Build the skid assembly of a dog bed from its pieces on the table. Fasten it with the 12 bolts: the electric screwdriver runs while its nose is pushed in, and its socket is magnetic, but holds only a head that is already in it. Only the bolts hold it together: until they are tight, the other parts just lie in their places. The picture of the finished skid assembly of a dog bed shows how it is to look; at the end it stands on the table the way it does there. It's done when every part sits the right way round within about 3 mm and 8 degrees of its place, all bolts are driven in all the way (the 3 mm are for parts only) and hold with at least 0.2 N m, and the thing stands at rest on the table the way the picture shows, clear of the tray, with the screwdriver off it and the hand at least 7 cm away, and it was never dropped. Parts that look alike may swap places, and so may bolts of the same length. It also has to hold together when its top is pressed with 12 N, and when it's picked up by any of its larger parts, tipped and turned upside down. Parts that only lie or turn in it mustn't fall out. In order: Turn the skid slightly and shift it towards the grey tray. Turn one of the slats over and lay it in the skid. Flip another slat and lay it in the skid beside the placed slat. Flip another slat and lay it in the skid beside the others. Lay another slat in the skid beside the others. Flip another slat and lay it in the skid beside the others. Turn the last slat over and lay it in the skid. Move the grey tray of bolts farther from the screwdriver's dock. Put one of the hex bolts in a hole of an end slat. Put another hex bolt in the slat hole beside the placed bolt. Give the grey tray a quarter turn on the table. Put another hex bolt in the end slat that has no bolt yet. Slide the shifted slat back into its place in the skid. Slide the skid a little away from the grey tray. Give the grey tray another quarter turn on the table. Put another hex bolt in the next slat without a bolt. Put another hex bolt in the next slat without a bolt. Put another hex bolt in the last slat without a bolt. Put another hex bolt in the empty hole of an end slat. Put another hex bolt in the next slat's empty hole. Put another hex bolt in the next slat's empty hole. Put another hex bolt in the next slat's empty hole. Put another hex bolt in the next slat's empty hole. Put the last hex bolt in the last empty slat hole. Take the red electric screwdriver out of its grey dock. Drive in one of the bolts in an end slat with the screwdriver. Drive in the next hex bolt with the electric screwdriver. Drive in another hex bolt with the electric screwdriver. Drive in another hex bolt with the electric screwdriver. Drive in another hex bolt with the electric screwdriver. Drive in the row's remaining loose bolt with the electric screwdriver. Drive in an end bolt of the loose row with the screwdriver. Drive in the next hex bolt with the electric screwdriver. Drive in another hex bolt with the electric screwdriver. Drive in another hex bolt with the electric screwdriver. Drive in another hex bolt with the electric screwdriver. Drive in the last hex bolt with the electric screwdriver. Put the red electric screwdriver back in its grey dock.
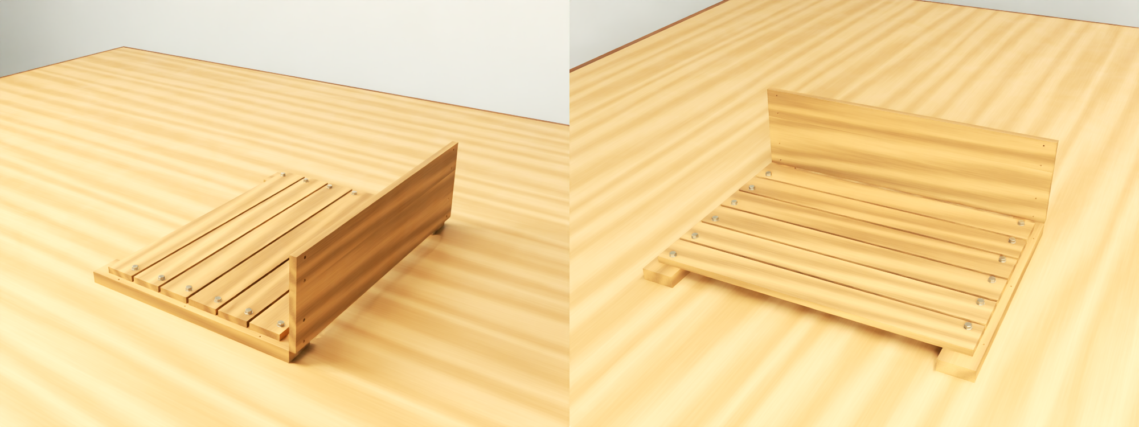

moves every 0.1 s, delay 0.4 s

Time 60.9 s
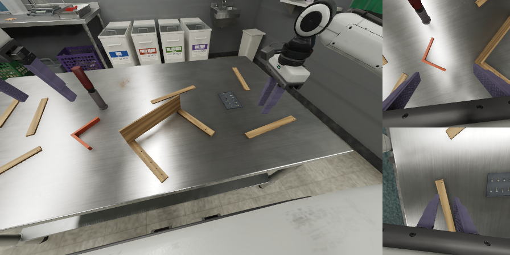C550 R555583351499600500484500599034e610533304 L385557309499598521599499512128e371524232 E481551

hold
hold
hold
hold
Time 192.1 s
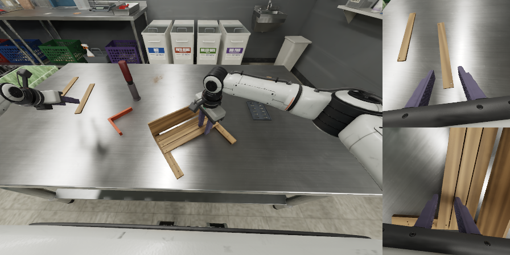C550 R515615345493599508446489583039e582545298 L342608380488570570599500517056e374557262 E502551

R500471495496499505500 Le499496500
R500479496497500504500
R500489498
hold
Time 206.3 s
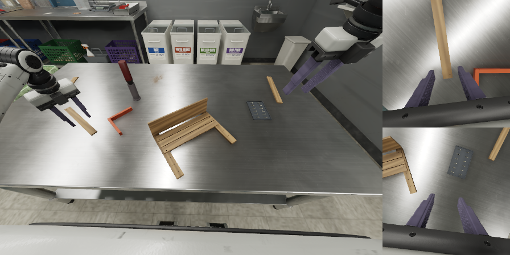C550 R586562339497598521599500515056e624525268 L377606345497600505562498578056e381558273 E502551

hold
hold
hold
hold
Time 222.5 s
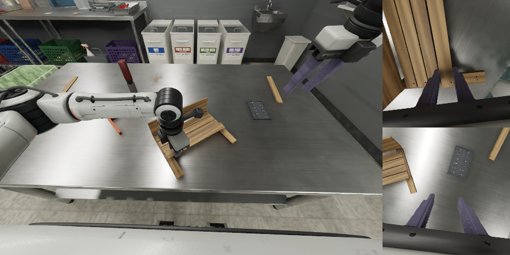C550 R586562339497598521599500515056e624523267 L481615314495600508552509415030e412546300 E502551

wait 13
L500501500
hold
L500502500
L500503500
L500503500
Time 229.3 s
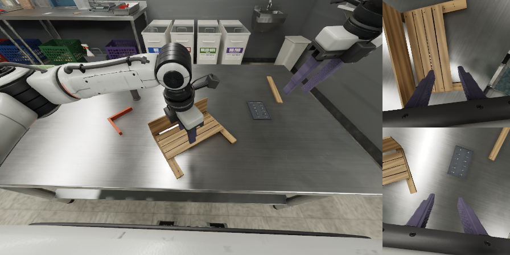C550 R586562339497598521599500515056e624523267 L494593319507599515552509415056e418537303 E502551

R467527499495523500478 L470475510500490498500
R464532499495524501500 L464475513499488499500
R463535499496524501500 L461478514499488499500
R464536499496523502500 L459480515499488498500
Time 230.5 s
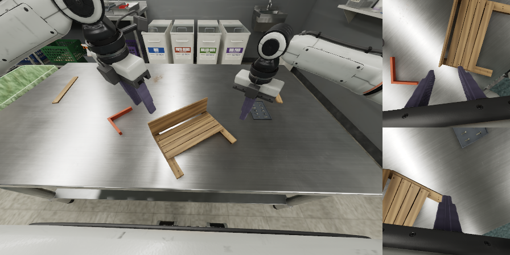C550 R547598338504600503574499433000e601537290 L455570332508598517583503444056e389528287 E502551

R493508500500503501500 L458492515500488499500
R497503500 L464495513500489499500
L473497510501492499500
L482499507501495500500
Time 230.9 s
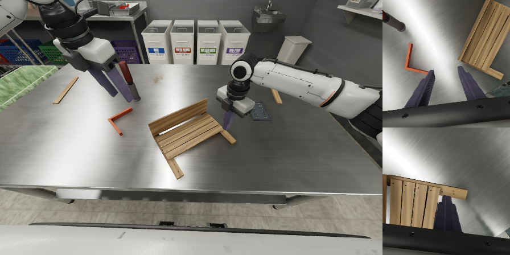C550 R536611339501600500557499418000e594543293 L435565339507598519592500462056e382528280 E502551

L491501503501497500500
L497501501
hold
hold
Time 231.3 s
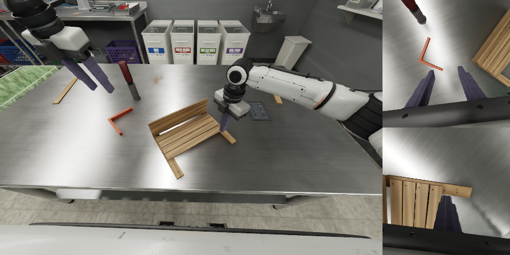C550 R534612339501600500555499417000e594544293 L421563344507598520597498475056e379528277 E502551

hold
hold
hold
hold
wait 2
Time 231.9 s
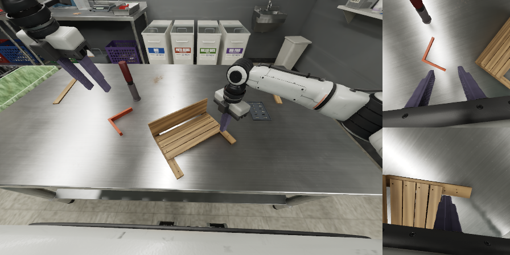C550 R534612339501600500555499417000e594544293 L420563344507598521597498477056e378528276 E502551

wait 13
R500501500
R500503500
R500507499
R500511499
R501513499
R501511499
R500508500
R500505501
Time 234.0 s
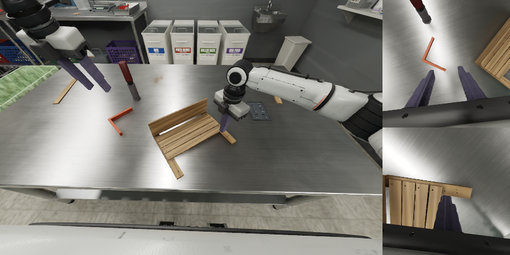C550 R534615339501600500556499417000e594545293 L420563344507598521597498477056e378528276 E502551

R500503500
hold
R500500500
R499500500
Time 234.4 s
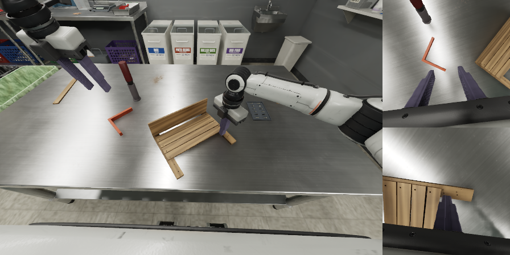C550 R535619339501600500555499417000e594547293 L420563344506598521597498477056e378528276 E502551

hold
R499500501
R499500502
R499500502
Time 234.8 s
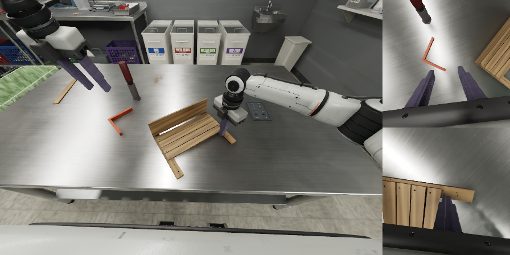C550 R534620339501600500555499417000e594547293 L420563344507598521597498477056e378528276 E502551

R499500502
R499500502
hold
R499500501
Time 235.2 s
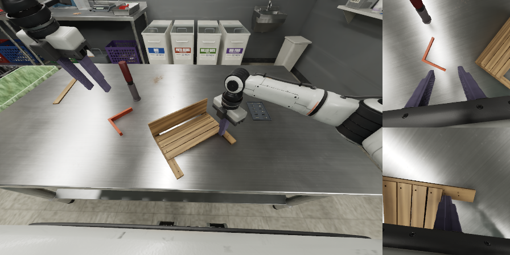C550 R534620339501600500556499417000e593547293 L420563344506598521597498477056e378528276 E502551

R499500501
hold
hold
hold
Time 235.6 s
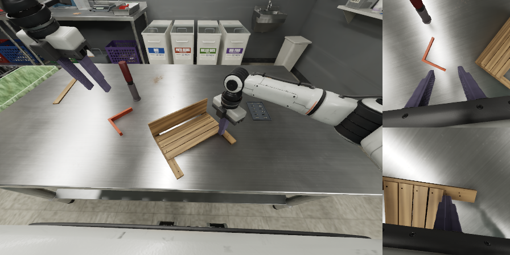C550 R534620340501600500555499417000e592547293 L420563344506598521597498477056e378528276 E502551

R500499500
R500497499
R501492498
R500484497
R497476496501500500500e504486501
R487472491502500500500 Le500497499
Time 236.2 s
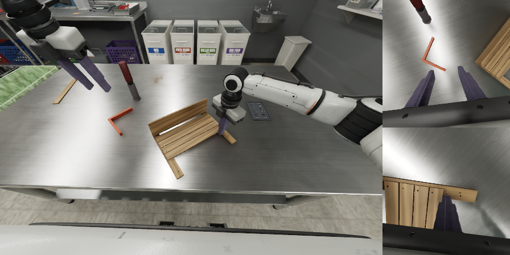C550 R534619340501600500555499417000e592547293 L420563344507598521597498477056e378528276 E502551

R476471486503501499500
R466473482504501498500
R461478480505500498500
R460482478504500498500
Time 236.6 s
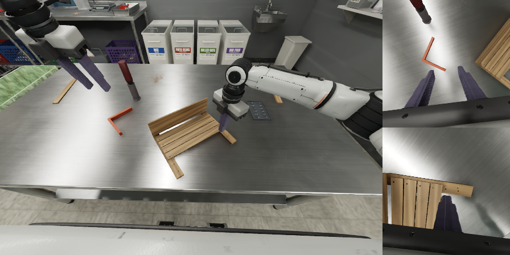C550 R531608337501600502555501417000e593541294 L420562344506598520597498477056e378527276 E502551

R459483478504500498500
R459485477505500499500e467488509
R461488479505500499540 Le500500501
R468494482503500499540
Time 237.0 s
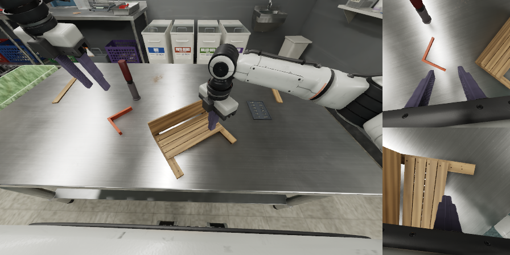C550 R515598329504600509555505417000e584536298 L420561344506598520597498477056e378526276 E502551

R477498487502500499540
R489499494501500500540
R497500499500500500526
R500500500
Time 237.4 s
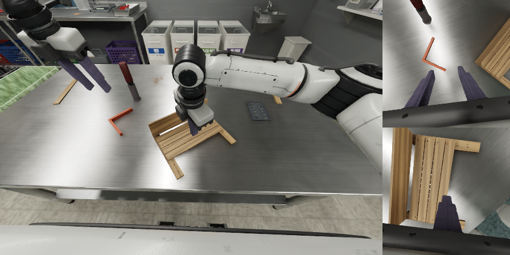C550 R498595320506599516555510417008e570534301 L420564344507598521597498477056e378528276 E502551

R500500500
hold
hold
hold
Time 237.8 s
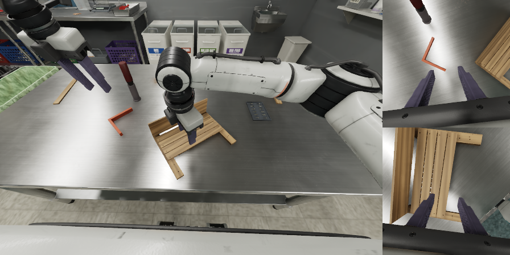C550 R495594318507598516555510417056e567534302 L420563344506598521597498477056e378528276 E502551

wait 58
B500500502
R497500500500499500500 L496500497500499500500 B500500513
R489500499500497500500 L486500491500497500500 B500500530
R479500498500495500500 L474500485500495500500 B500500547
R476500498500494500500 L471500482500494500500 B500500557
R481500498500495500500 L477500484500495499500 B500500560
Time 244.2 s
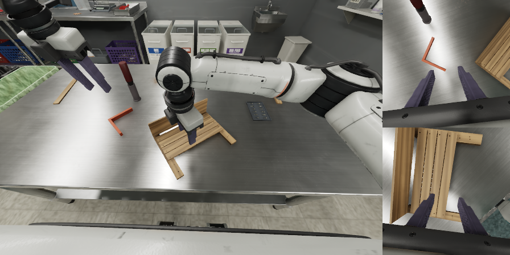C550 R495594318507598516555510417056e565534302 L420563344506598521597498477056e377528275 E502551

R490500499500497500500 L488500490500497500500 B500500555
R500500500 L500500499499500500500 B500500543
R511500502501502501500 L512500509499503500500 B500500527
R520500503501505501500 L524500517500505501500
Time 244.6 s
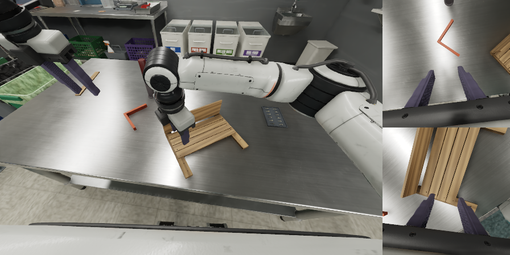C550 R487594317505599516561510421056e557534303 L410563337505598521599499485056e371529264 E502551

R523500502500507500500 L529500519500506501500
R519500501499506500500 L524499515500505500500
R510500500 L513500508500503500500
R503500499 L504500503
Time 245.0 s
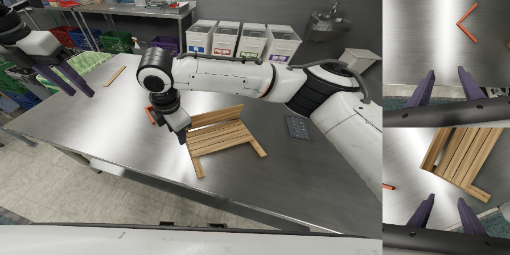C550 R489594318505598517560511421056e562534302 L411563339506598521599498483056e375529271 E502551

R501500500 L501500501
hold
hold
R500500500
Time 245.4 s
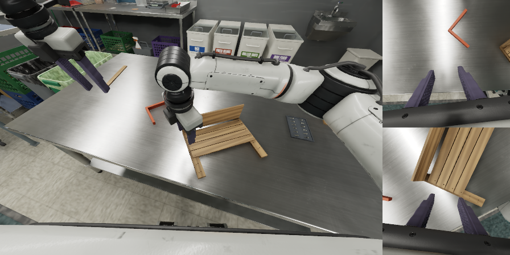C550 R495594318506598516555510417056e567535302 L420563344506598520597498477056e379529277 E502551

L500500500
E499500
E488500
E462500
E429500
E400500
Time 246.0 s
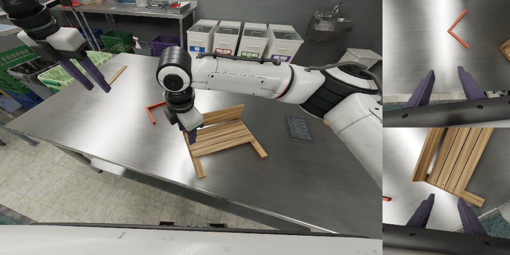C550 R495594318506598516555510417056e567535302 L420563344506598520597498477056e379529277 E502551

E385500
E388500
E408500
E442500
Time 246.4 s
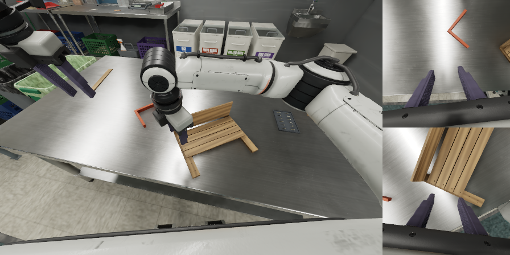C550 R479594316503598517570510429056e552535313 L400563327502598521600498496056e372529253 E491551

hold
hold
hold
hold
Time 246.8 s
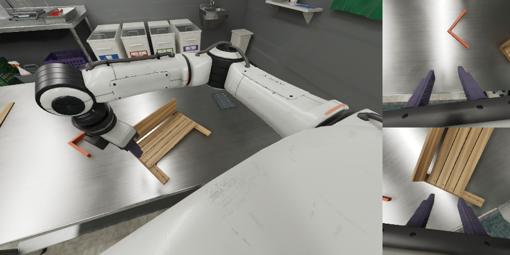C550 R443594298495598517594510468056e510535328 L368563272493598520591498541056e376529194 E464551

hold
hold
hold
hold
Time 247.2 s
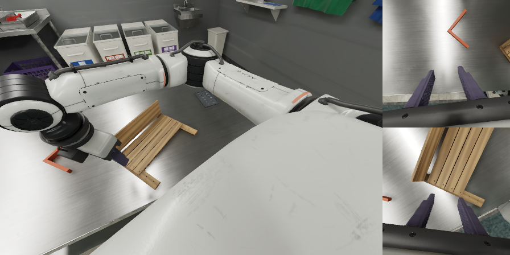C550 R439594294494598516596510474056e504535328 L365563264492598519589498546056e378529186 E461551

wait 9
R501499501
R504497505501499500500
R507493511502499499500
R513490520503498499500
R520489528504496498500
R525491536505496498500e530480516
R528493540505496498500
R530495542505495498500e537489516
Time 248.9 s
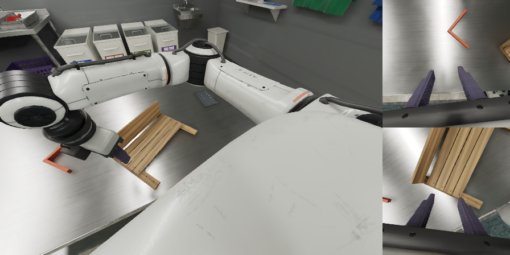C550 R442592298495598518596510475056e508533331 L365563264492598519589498546056e378529186 E461551

R530497542505495498500
R531500542505496498500
R530501542505497497500
R529500542505496498500
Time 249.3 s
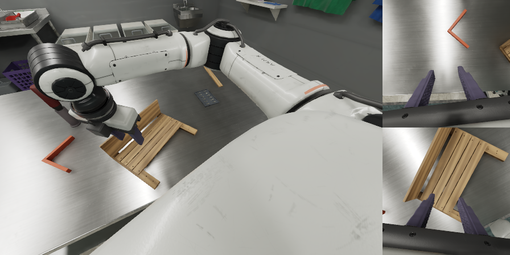C550 R453588314495597525598509483056e523526338 L365563264492598519589498546056e379527186 E461551

R530500541505496498500
R530501541506497498500
R529502541506496499500e538500499
R529503541505496499500
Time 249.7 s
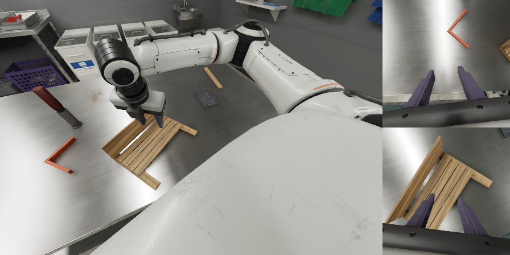C550 R467590333496595532599508490056e541529342 L365565264492598519589498546056e379529186 E461551

R529502542505497499500
R529503542505497499500
R529504542505496499500
R529504542505496499500
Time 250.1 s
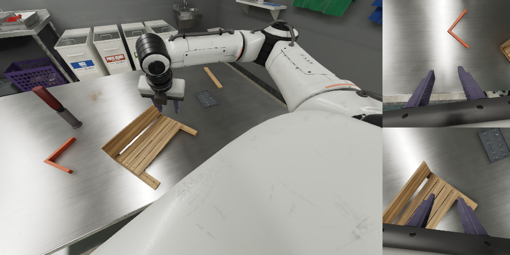C550 R480589351495592539600506497056e559528342 L365564264492598519589498546056e378529186 E461551

R529504542505497499500
R529504541505497499500
R529503542505496500500
R529504542505496500500
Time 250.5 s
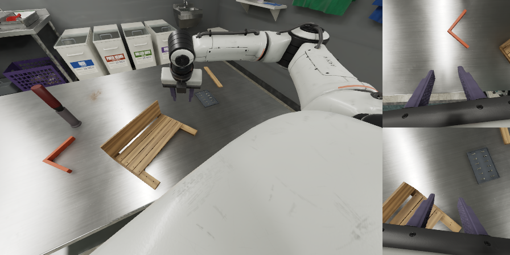C550 R493591370494589545600505503056e574531339 L365563264492598519589498546056e378529186 E461551

R529504541505497500500
R529504540505497500500
R529505541505496500500
R529506541506496500500e511499493
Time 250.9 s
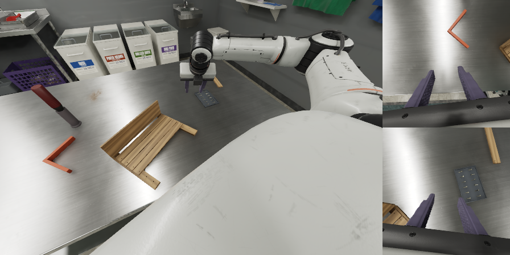C550 R506592389492586551600504509056e585533334 L365563264492598519589498546056e378529186 E461551

R528507540506496500500
R528507540505496500500
R528508539505497500500
R528508540506497500500
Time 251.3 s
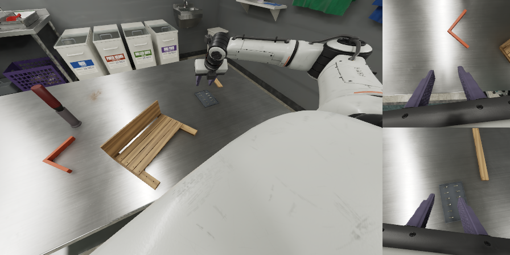C550 R519595407489582556599503515056e591534331 L365563264492598519589498546056e378528186 E461551

R527509541505496501500
R527511541505496501500
R526513539505496501500
R523515535505497500500
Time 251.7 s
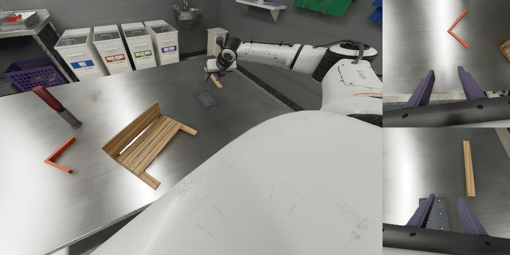C550 R532600425486577562598501521056e592536330 L365565264492598519589498546056e378529186 E461551

R519515530504498500500
R513513521
R508511512501499500500
R502506505
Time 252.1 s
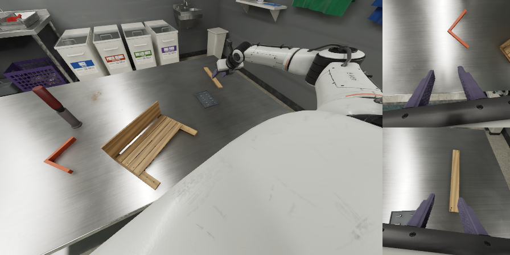C550 R545605443481573566596500527056e587540333 L365565264492598519589498546056e378529186 E461551

R500502502
hold
hold
hold
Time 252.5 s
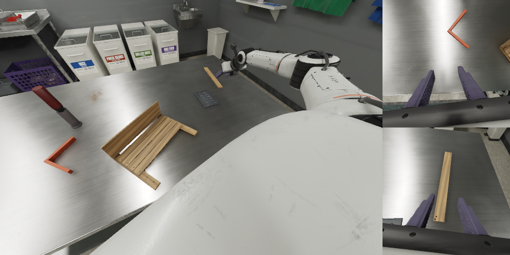C550 R550610451480571568596499529056e582543335 L365565264492598519589498546056e378529186 E461551

hold
hold
hold
hold
hold
